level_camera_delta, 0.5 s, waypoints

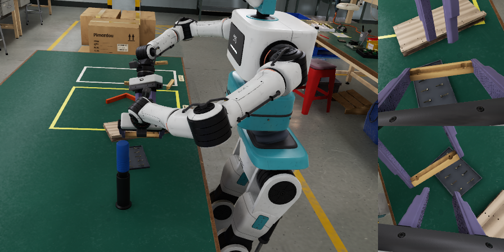R -118 609 1197, 7 83 -55, -81 37 46, 47. L -121 626 1123, -7 70 71, 100 0 9, 119. Base. Camera 724, 3 46 89, 100 -7 0

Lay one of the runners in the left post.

R495489475490554458501 L500500500500500500490
